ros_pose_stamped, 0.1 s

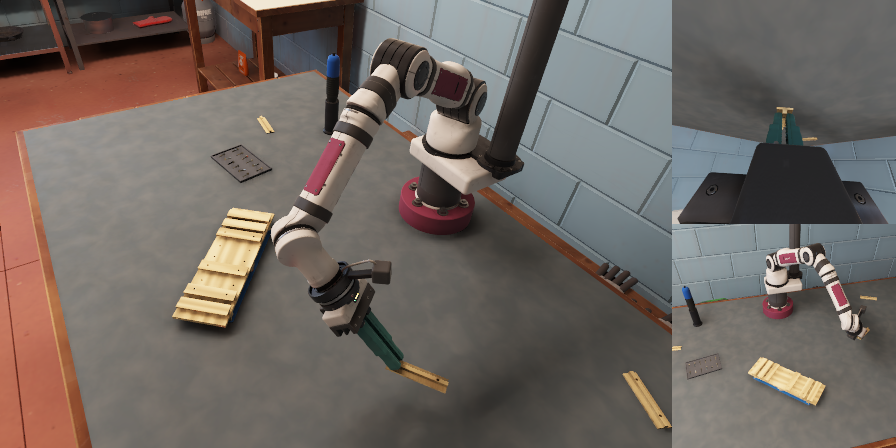R 365 305 78, -39 52 -76, -80 -60 1, 5. Camera 667 580 685, -42 -63 -66, -85 53 4
pose: {position: {x: 0.3653, y: 0.3052, z: 0.0782}, orientation: {x: -0.837, y: 0.422, z: 0.313, w: 0.154}}
gripper: {position: 0.0051}

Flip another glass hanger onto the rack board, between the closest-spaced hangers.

pose: {position: {x: 0.3633, y: 0.3009, z: 0.1084}, orientation: {x: -0.852, y: 0.456, z: 0.237, w: 0.100}}
gripper: {position: 0.0004}
